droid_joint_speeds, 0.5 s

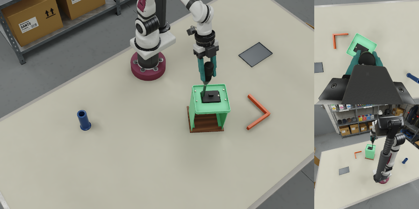R joints -2 -2 104 -24 68 -5, 383 -5 1096, 35 -6 -93, -17 -99 0, 36. Camera 899 -643 2135, -43 33 -84, 61 79 0

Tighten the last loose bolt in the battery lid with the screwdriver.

[0.00, 0.00, 0.04, 0.01, -0.05, 0.02, 0.99]
